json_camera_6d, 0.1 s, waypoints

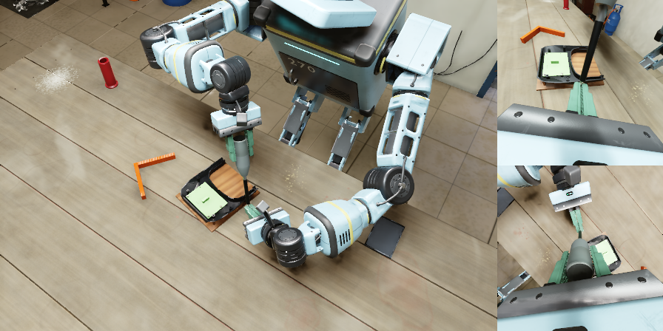R -19 -31 1045, 11 84 53, -89 32 -32, 37. L 5 122 1132, -44 -33 84, 88 -32 33, 2. Base. Camera 1062, -1 -60 -80
{"right": {"position": [-0.019, -0.031, 1.045], "rotation": [0.434, 0.441, -0.786, -0.894, 0.317, -0.316], "gripper": 0.037}, "left": {"position": [0.005, 0.122, 1.132], "rotation": [-0.163, -0.888, -0.430, 0.885, -0.325, 0.335], "gripper": 0.002}, "base": [0.000, 0.000, 0.000]}

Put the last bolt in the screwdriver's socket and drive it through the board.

{"right": {"position": [-0.018, -0.030, 1.045], "rotation": [0.435, 0.445, -0.783, -0.894, 0.317, -0.316], "gripper": 0.000}, "left": {"position": [0.006, 0.122, 1.132], "rotation": [-0.162, -0.894, -0.418, 0.886, -0.319, 0.338], "gripper": 0.004}, "base": [0.000, 0.000, 0.000]}
